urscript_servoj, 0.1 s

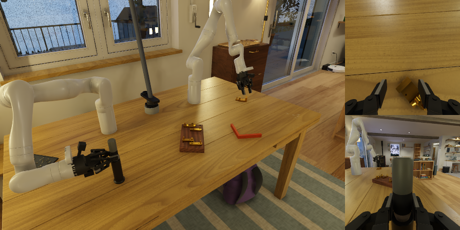R joints -60 75 -21 78 -42 97 147, 476 -444 138, 17 99 0, 99 -17 1, 31. L joints -90 34 -17 128 -53 24 131, 281 639 76, 48 -4 -88, -8 -100 0, 57. Camera 1185 -617 687, -73 49 -48, 57 82 -3
servoj([-1.0552, 1.3160, -0.3622, 1.3565, -0.7317, 1.6918, 2.5657]) # right
rq_move(164) # right
servoj([-1.5758, 0.5876, -0.2997, 2.2308, -0.9290, 0.4214, 2.2810]) # left
rq_move(86) # left

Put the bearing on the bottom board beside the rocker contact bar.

servoj([-1.0550, 1.3167, -0.3623, 1.3557, -0.7317, 1.6925, 2.5657]) # right
rq_move(193) # right
servoj([-1.3515, 0.5137, -0.1418, 2.2642, -0.9673, 0.3573, 2.0774]) # left
